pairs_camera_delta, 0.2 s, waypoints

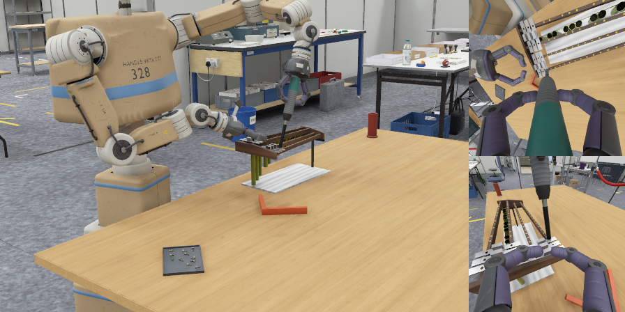R 92 -57 1889, 86 29 43, 37 24 -90, 10, tips 0 -13 130, 0 13 131. L 176 -163 1912, -22 97 1, 82 19 54, 24, tips 0 21 130, 0 -19 130. Base. Camera 640, -3 -96 -27

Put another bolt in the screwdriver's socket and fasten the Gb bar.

R: position x=+0 y=+0 z=+0 grip=+1 thumb thumb_x=+0 thumb_y=+0 thumb_z=+0 index index_x=+0 index_y=+0 index_z=+0 | L: position x=+3 y=-17 z=-1 rotation rx=+0.2 ry=+0.1 rz=-0.2 grip=-15 thumb thumb_x=+0 thumb_y=-13 thumb_z=-8 index index_x=+0 index_y=+21 index_z=-12 | base forward=+0 left=+0 turn_left=+0.0
